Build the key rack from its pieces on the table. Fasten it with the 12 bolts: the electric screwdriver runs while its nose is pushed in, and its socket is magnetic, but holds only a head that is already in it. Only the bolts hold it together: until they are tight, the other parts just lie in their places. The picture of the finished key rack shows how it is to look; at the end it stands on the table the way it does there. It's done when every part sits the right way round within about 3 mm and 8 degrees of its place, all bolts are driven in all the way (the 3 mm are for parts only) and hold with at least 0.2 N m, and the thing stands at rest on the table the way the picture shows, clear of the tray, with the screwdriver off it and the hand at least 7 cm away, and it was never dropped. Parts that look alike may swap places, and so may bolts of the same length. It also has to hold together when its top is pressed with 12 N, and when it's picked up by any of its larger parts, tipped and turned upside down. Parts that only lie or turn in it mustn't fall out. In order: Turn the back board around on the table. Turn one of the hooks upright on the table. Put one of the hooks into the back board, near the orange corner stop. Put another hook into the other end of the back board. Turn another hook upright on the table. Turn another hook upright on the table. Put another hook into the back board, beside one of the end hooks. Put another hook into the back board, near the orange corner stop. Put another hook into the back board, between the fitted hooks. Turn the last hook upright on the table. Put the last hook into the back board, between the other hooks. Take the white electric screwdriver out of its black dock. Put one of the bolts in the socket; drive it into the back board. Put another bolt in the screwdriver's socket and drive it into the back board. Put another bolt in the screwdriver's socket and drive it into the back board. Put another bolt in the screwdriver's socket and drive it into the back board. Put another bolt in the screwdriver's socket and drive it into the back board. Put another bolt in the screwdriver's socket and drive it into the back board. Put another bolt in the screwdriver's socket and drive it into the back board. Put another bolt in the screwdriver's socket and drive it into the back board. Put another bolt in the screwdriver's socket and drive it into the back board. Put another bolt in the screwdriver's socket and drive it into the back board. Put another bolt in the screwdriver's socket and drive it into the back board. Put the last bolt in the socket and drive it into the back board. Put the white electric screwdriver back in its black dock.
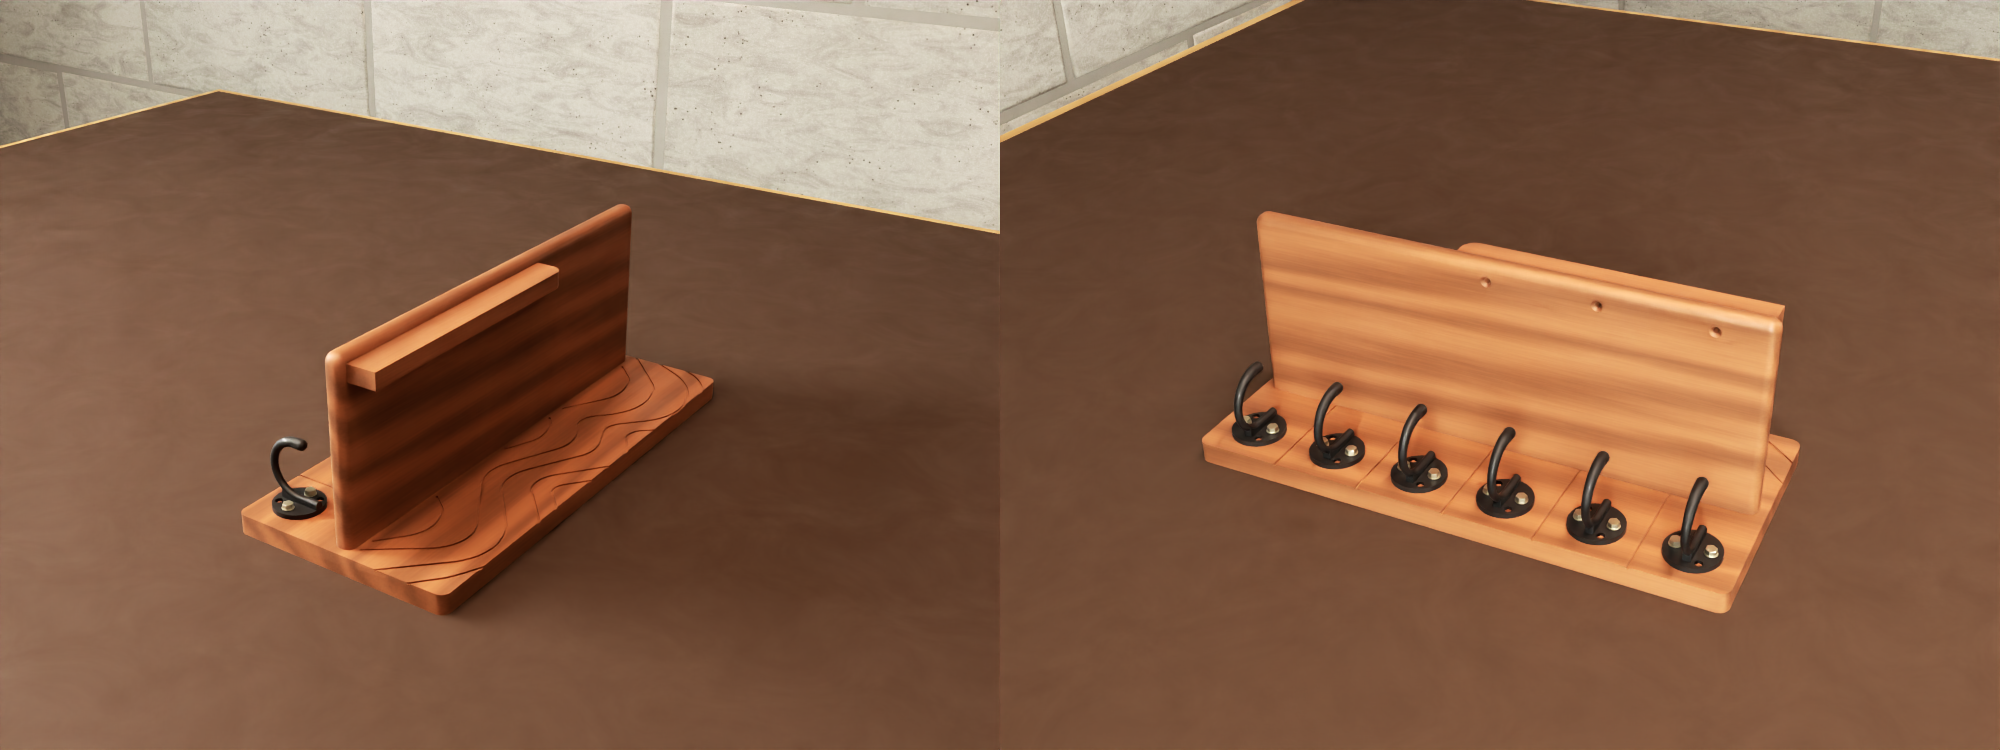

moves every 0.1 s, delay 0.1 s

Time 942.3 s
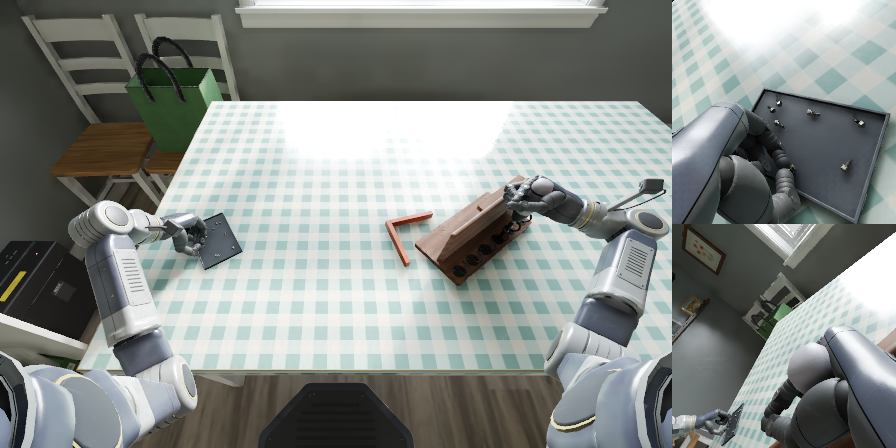C553 R589606349401501485485501599000t515522624i521527614m507542575r490538574l478537573e595614272 L415649346516598489484492402000t518462606i520449608m506457574r490459566l479461559e430629264 E500553

R500500499499499501500m500500496 Lt499500500i500502499
R500498499499498501500 L500500499t500499499i501504498m500500498r500500498l500500498
R500497498500497501500 L500497500i500504498m500500497r500500497
R500497497500497501500 L500494500t500498499m500500497l500500497
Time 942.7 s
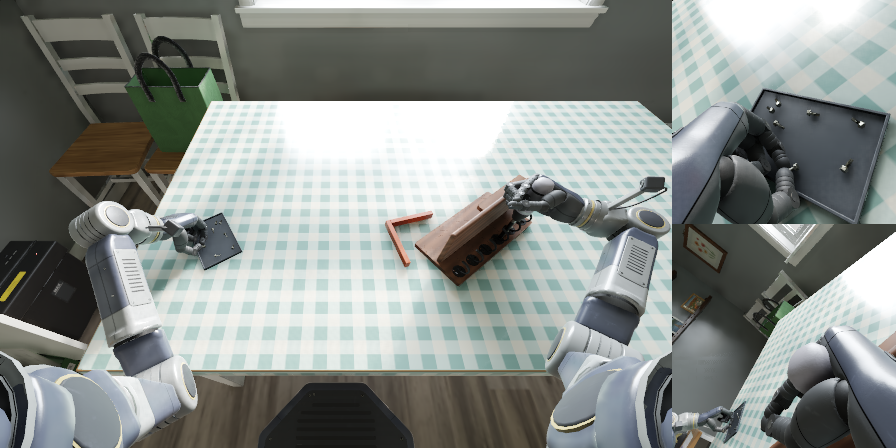C553 R589605349401501483483501599000t515522624i521527614m507542575r490538574l478537573e595614272 L415649346516598489484492402000t518462606i520449608m506457574r490459566l479461559e430629264 E500553

R500496498500498501500 L500491499m500500497r500500497
R500495498 L500489499t500497498m500500497r500500497l500500498
R500494498t509526493 L500488499m500500497r500500497l500499498
R499494498 L499490498m500500497r500499498
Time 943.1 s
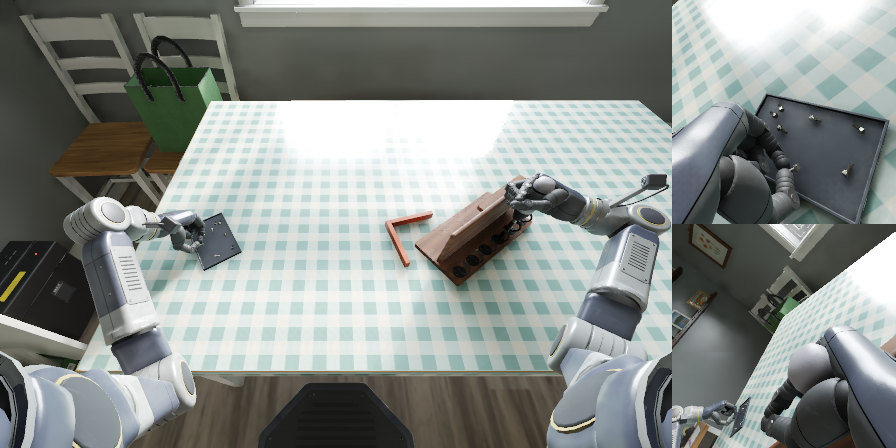C553 R589604348402499480480501598000t515522624i521527614m507542575r490538574l478537573e596613273 L415646346516598489484492402000t518462606i519449608m506457570r490459562l479461556e429628264 E500553

R499497499 L499494498m500499498l500499498
Lr500499499
hold
hold
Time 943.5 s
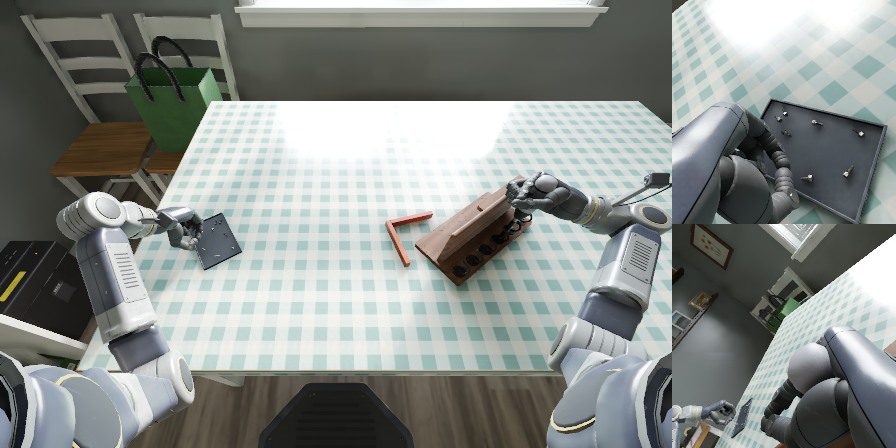C553 R589603348402499480480501598000t515521624i521527614m507542575r490538574l478537573e596612273 L415643346516598489484492402000t518461605i519450608m506456566r490458560l478459553e428628265 E500553

hold
hold
hold
hold
hold
hold
hold
hold
hold
hold
hold
hold
hold
hold
hold
hold
hold
hold
hold
hold
hold
hold
hold
hold
hold
hold
hold
hold
Rt509527492
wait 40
Ri503485487
hold
hold
Rt509526493
Ri504484485
hold
hold
Ri503485486
hold
hold
hold
hold
hold
hold
L499500499
L499504499
L499508499
L499511499
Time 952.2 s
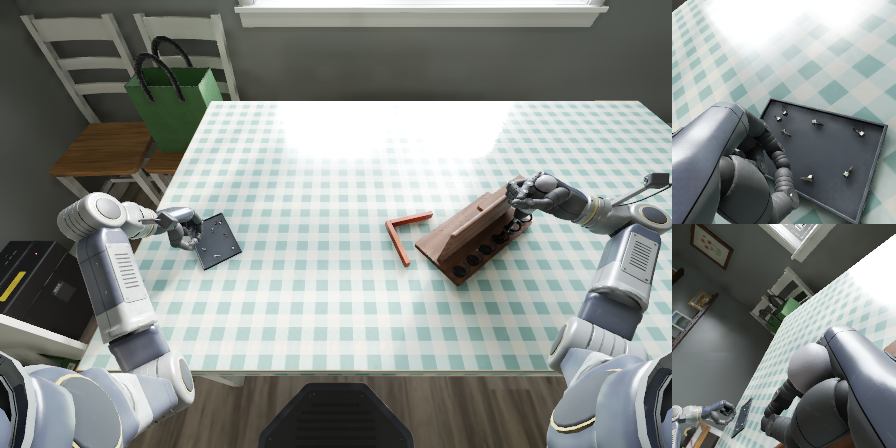C553 R589603348402499480480501598000t515522624i521527614m507542575r490538574l478537573e596612273 L415644346516598489484492402000t518461605i519450608m506456566r490458559l478459553e429628265 E500553

L499511500
L499509500
L499506500
L499503499t500499500i500500499m500500501r500500501l500500501
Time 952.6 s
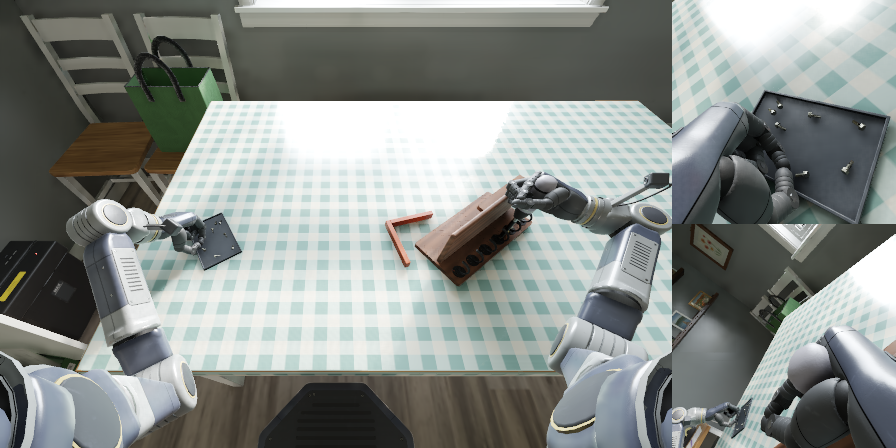C553 R589603348402499480480501598000t515522624i521527614m507542575r490538574l478537573e596612273 L415648346516598489484492402000t518461605i519450608m506456566r490458559l478459553e430629264 E500553

Lt500502501i499494500m500501505r500501504l500500503
Lt500505501i499491500m500500504l500501504
L500500499i499492500m500499504r499500504l500500503
Lt500505501m500500502r500500502l500500502
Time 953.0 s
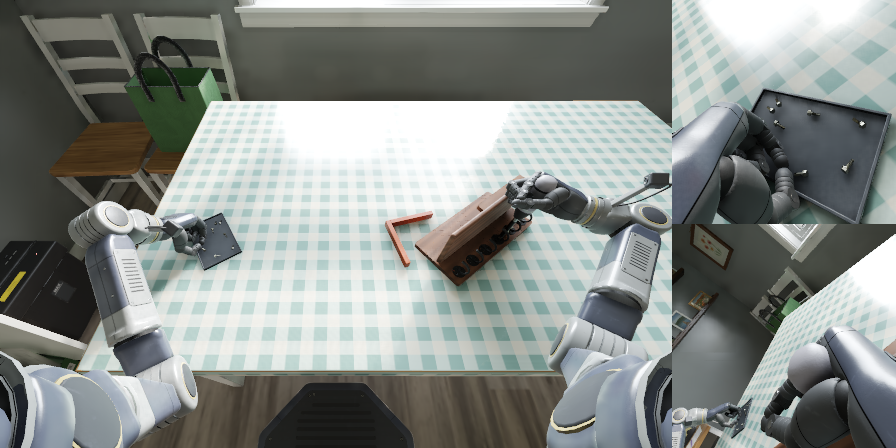C553 R589603348402499480480501598000t515522624i521527614m507542575r490538574l478537573e596612273 L415649346516598489484492402000t518462605i519446607m506456570r490459562l478459555e430629263 E500553

Lm500500502r500500502l500500502
Lt500504502i500498501m500500502
Lm500500502r500501502l501501502
Lt499503502l501501501
Li499499501
hold
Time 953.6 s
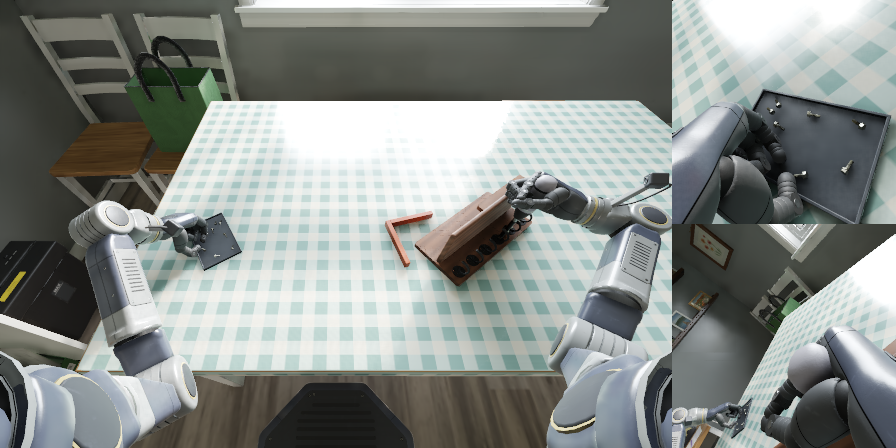C553 R589603348402499480480501598000t515522624i521527614m507542575r490538574l478537573e596612273 L415649346516598489484492402004t518466606i518440608m507456574r490460566l479461560e430629263 E500553

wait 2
Lt498503501
hold
Rt509527492
hold
Lt499500500i500502499r500500499
Lt500498499i501503499m500500497r500500497l500500498
hold
Lm500500497r500500497l500500497
Lm500500497r500500497
